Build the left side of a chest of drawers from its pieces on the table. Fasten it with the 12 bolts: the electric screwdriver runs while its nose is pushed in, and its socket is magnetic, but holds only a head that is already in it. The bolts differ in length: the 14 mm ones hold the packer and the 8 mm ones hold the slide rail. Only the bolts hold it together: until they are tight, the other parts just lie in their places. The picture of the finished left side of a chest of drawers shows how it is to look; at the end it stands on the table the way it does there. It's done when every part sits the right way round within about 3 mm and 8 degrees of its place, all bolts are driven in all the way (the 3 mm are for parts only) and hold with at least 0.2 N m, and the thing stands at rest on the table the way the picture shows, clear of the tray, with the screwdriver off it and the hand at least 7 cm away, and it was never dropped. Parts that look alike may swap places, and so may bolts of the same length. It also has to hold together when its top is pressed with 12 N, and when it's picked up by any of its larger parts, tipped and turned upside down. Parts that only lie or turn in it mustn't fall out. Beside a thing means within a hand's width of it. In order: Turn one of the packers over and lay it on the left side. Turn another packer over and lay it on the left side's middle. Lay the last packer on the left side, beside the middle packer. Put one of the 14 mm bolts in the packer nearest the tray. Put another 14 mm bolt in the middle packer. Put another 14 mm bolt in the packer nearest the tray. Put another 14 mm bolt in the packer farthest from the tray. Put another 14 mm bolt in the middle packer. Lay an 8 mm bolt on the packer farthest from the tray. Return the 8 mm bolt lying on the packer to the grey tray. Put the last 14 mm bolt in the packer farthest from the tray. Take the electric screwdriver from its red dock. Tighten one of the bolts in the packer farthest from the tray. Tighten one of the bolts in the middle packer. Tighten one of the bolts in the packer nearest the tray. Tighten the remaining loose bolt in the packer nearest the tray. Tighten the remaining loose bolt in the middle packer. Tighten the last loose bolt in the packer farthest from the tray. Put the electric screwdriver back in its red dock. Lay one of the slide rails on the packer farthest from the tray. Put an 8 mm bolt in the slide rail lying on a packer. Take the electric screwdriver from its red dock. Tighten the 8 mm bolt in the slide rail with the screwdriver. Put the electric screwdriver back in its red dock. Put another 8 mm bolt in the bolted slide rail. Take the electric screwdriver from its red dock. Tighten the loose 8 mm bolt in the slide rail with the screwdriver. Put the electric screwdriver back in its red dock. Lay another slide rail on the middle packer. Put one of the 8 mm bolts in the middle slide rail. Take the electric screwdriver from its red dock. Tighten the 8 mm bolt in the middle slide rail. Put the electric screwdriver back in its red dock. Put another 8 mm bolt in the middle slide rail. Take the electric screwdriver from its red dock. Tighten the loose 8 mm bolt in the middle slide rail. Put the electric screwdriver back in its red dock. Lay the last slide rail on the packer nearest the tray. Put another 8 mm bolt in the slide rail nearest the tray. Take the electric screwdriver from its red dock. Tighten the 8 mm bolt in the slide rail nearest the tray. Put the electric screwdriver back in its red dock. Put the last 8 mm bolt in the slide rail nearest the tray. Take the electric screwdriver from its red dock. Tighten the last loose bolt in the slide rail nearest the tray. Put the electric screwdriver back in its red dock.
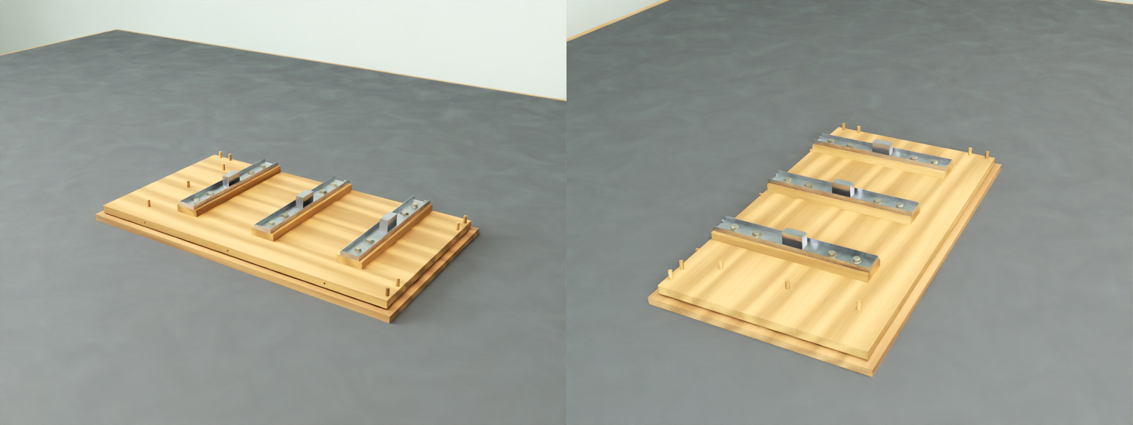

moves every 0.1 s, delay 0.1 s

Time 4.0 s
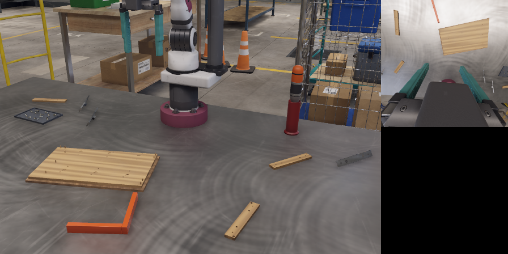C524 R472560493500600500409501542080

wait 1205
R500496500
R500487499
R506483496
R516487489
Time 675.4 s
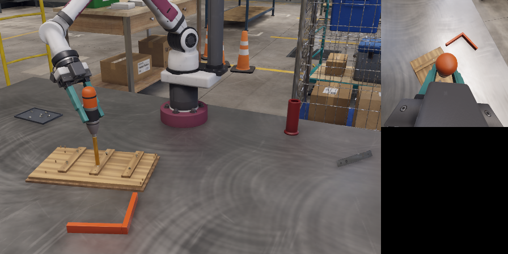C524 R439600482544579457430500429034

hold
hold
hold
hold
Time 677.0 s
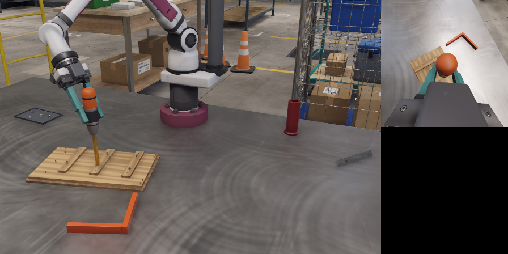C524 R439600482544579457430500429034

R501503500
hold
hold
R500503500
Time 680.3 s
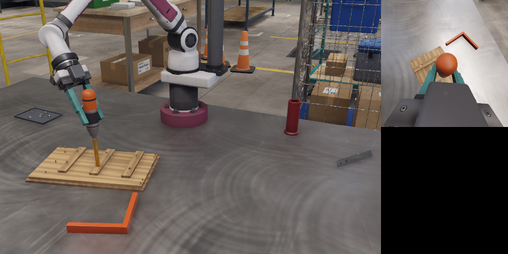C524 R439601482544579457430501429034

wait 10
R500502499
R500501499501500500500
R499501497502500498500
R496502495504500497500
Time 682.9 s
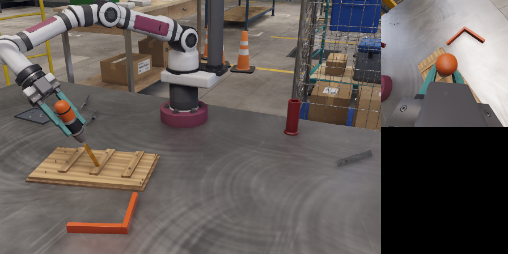C524 R430603473565573479435538434034

R500500499
R500498499500500500500
R500497499
R500494499
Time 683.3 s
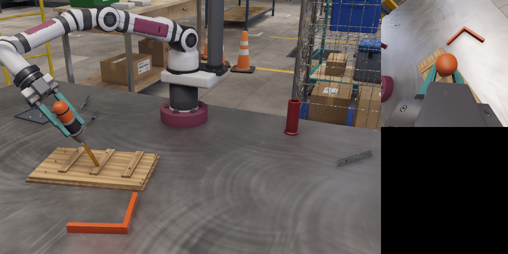C524 R430603473565573479435539434034

R500492500
R499490501
R498489502499500501500
R496488504497500503500
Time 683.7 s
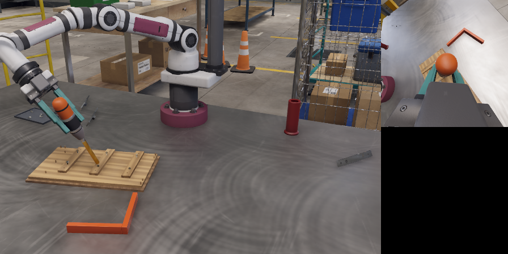C524 R430599473565573478435538434034

R493489507494500505500
R489490511492500508500
R487492514491500510500
R486494515491500510500
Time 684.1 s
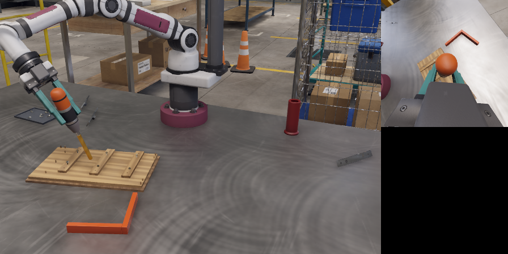C524 R425595477556577469431523431034

R486497514491500510500
R488501513492500509500
R491504511494500507500
R493504509496499505500
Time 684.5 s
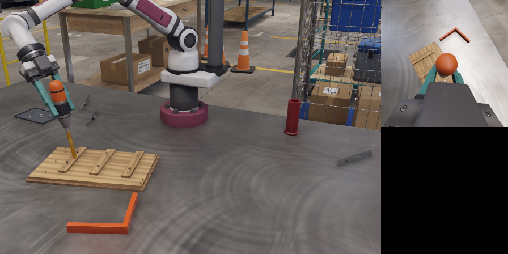C524 R420596483546579459429505430034

R496502506497499503500
R498501503498500502500
R499501501
hold
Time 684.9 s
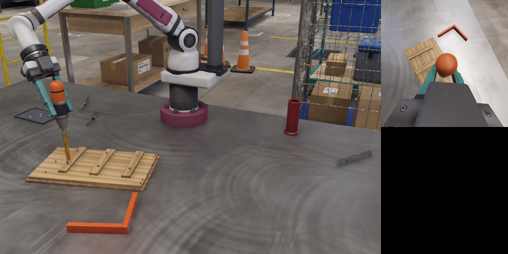C524 R419597484543579457429500429034

hold
hold
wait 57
R498500502
R497501503
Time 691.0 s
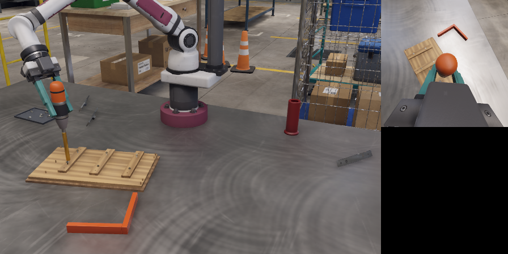C524 R419597485543579457429500429034

R497501503
R498501502
R498500501
R499500501
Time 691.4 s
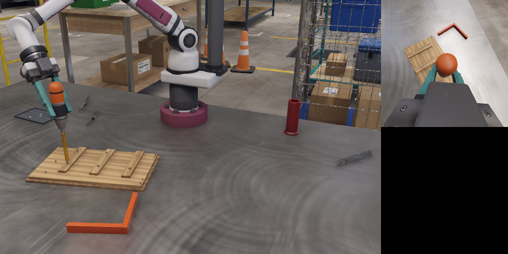C524 R418598486543579457429500429034

hold
R500500500
hold
R500501500
R500501500
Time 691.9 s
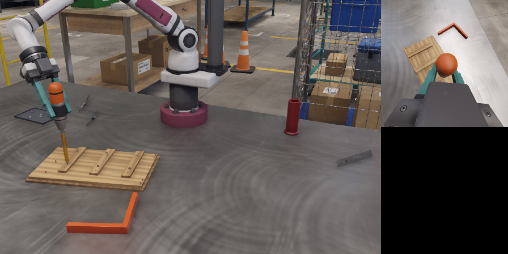C524 R418598486543579457429500429034

R500501500
R500501500
R500501501
R500502501
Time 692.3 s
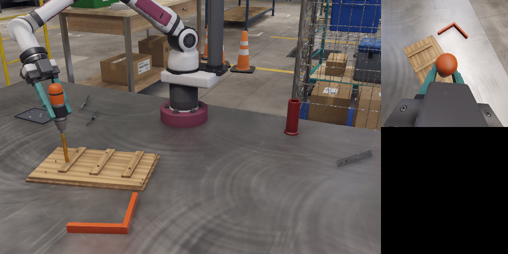C524 R418599486543580457429500429034

hold
R500503500
R500504501
R500504501
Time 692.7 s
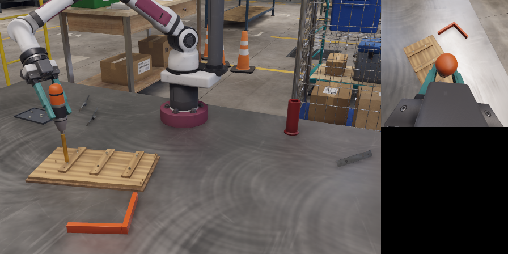C524 R417599486543579457430500429034

R500504500
R500504500
R500504500
R500504500
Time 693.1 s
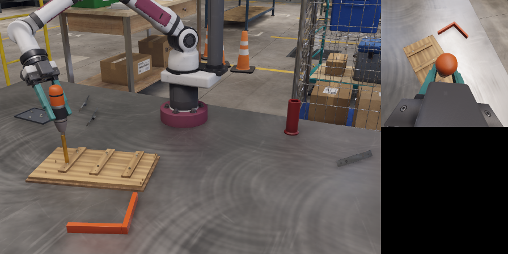C524 R417600486543579457430500429034

R500504500
hold
hold
hold
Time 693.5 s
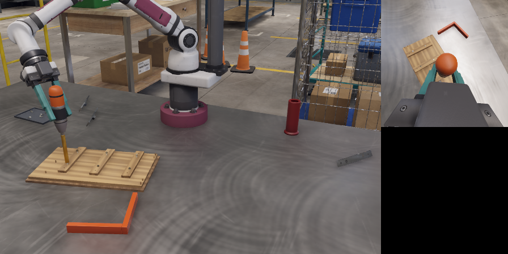C524 R417600486543579457429500429034

hold
R500503499
hold
hold
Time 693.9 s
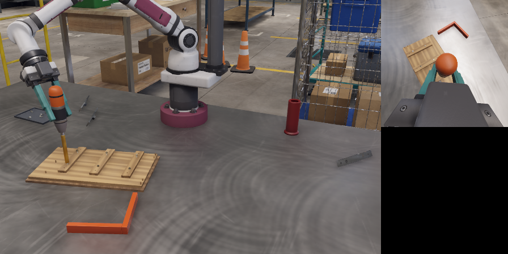C524 R417600486543579457430501429034

R500503500
hold
hold
R500503501
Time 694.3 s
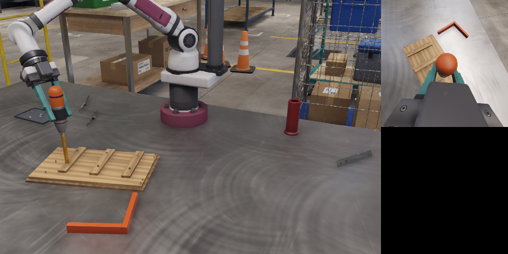C524 R417600486543579457429500429034

hold
hold
R500503500
hold
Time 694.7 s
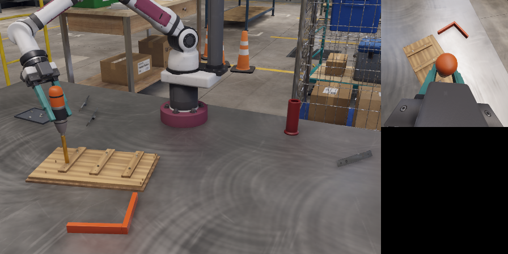C524 R417600486544579457430500429034

hold
hold
hold
R500503500
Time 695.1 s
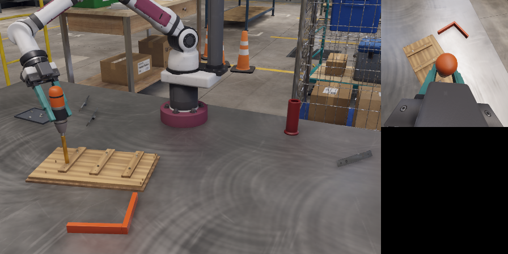C524 R417601486544579457430500429034

hold
R500503500
R500504500
hold
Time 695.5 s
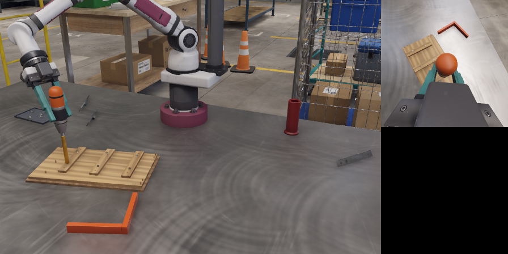C524 R417601486544579457430500429034

hold
hold
hold
R500504500
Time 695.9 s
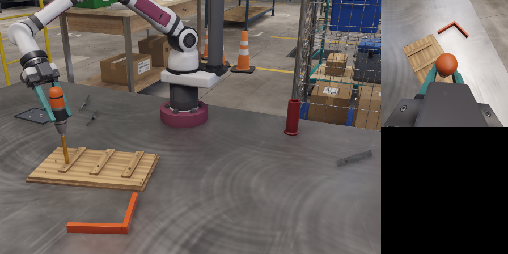C524 R417601486544579457430500429034

hold
hold
R500503499
hold
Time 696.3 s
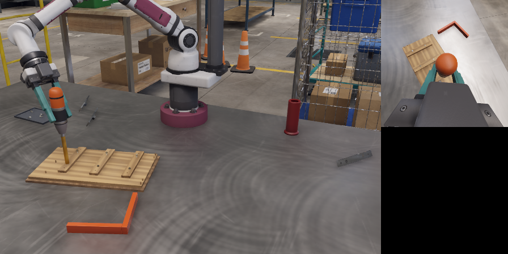C524 R417601486544579457430501429034

hold
hold
R500504500
hold
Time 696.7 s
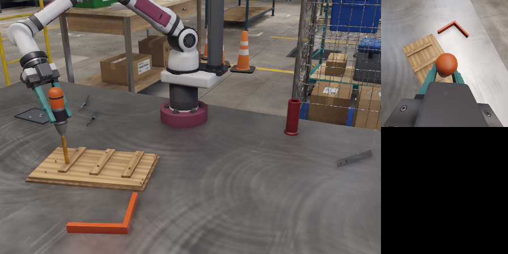C524 R417601486544579457430501429034

R501503500
hold
hold
hold
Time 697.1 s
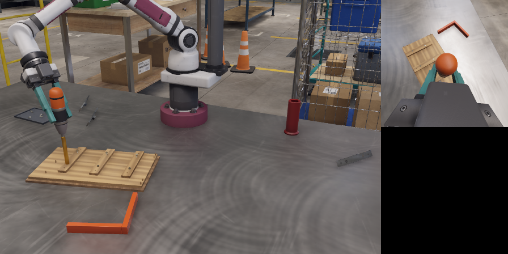C524 R418601486543579457430500429034

hold
hold
hold
hold
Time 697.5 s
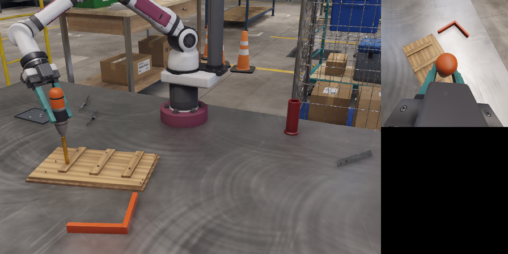C524 R418601486543579457430500429034

hold
R500503500
hold
hold
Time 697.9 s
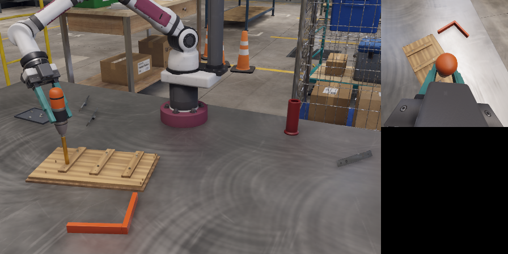C524 R417601486543579457430500429034

hold
hold
hold
hold
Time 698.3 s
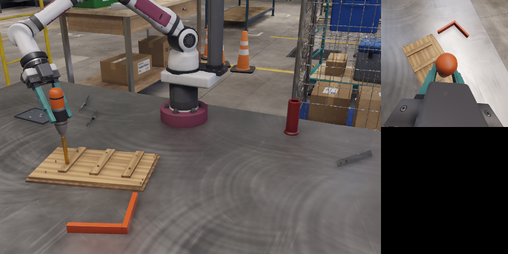C524 R417601486543579457430500429034

hold
hold
hold
hold
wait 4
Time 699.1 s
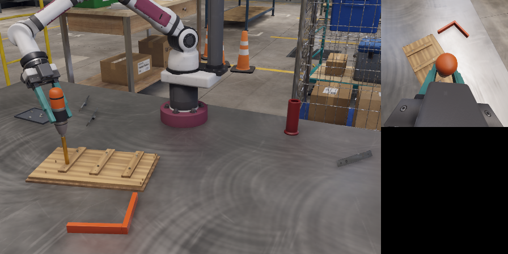C524 R417601486543579457430500429034

hold
hold
hold
hold
hold
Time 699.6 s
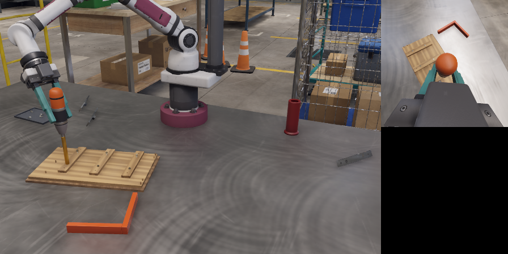C524 R417601486543579457430500429034

hold
hold
hold
hold
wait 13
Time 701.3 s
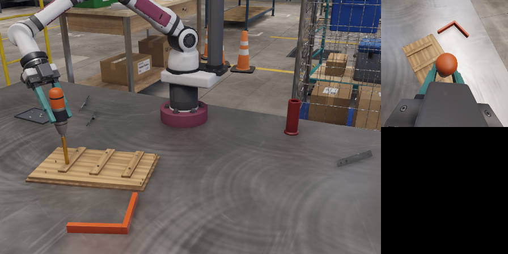C524 R417601486543579457430500429034

hold
hold
hold
hold
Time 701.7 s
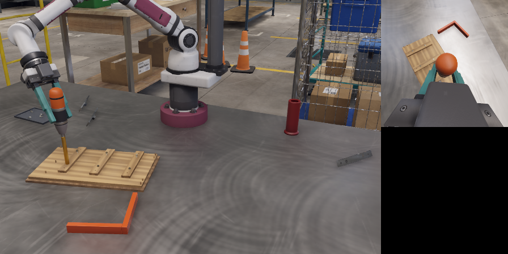C524 R417601486543579457430500429034

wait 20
R500502500500500501500
R502501500500500502500
R504500501499500503500
R506501502498500505500
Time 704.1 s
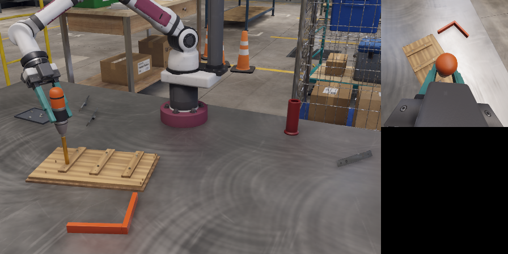C524 R418601486542580457429499429034

R508502503497500506500
R510503504497500508500
R511503505497499509500
R512503505497499509500
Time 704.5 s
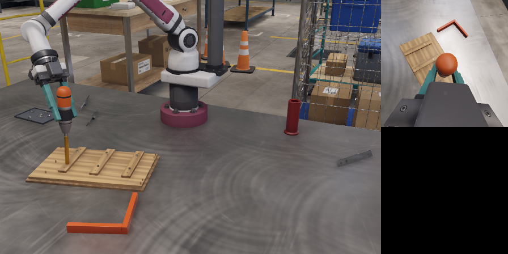C524 R422602487533582453430488430034

R512503505497499509500
R511504505497499509500
R510504504497499509500
R510504504497499508500
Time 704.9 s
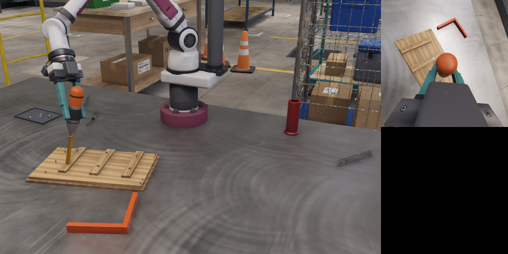C524 R427603490520583447433472431034

R509503503498499507500
R507503503499500505500
R504503502499500503500
R502501501
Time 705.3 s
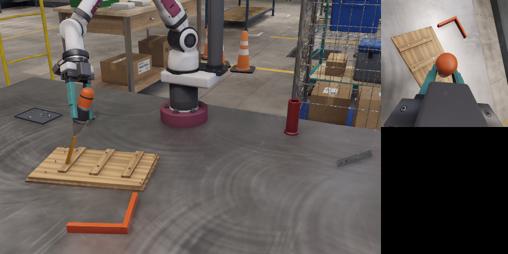C524 R430604491512582444436464432034

R501499500
R500498500
R500496500
R500495500500500500500
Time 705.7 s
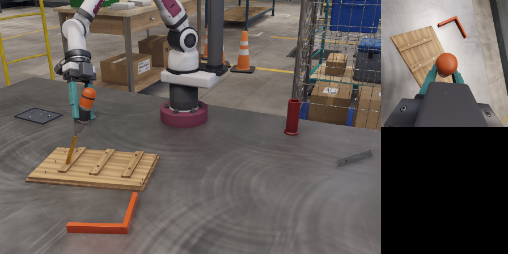C524 R430603491513582445436464432034

R500493500
R500491500
R500489501500500499500
R498487503501500496500
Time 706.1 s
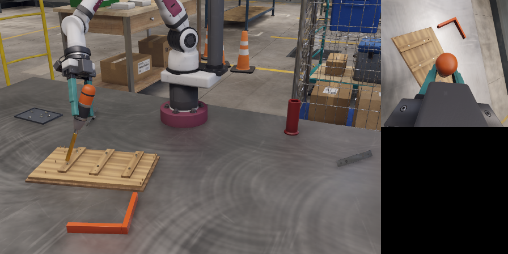C524 R430599491513582445436465432034

R495487506503500493500
R492489510504500491500
R490492512505500489500
R489495512505500487500
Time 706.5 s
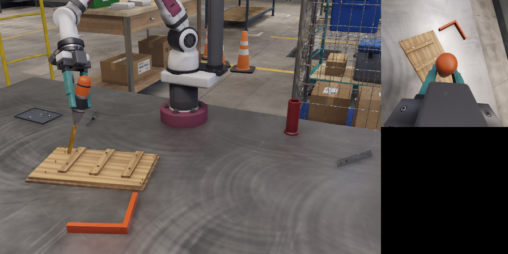C524 R428595494522583449433475430034

R489498512505500487500
R490503511505500488500
R491506509504500490500
R493506506503500493500
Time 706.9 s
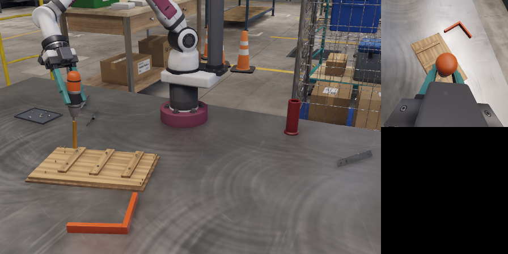C524 R423595499538581456430494429034

R495504504502500496500
R498502502
R499501501
hold
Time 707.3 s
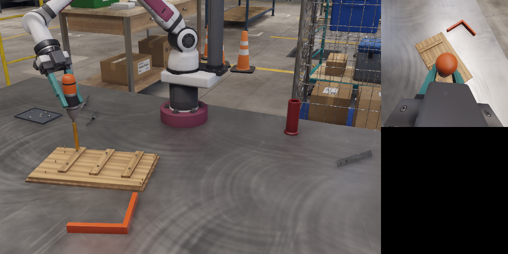C524 R422597501542580457430499429034

hold
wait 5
R500499500500500499500
hold
hold
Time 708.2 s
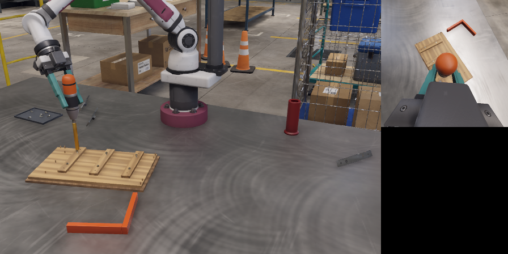C524 R422597501543580457430500429034

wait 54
R499499501
R498500502500500501500
R498500503
R498500503
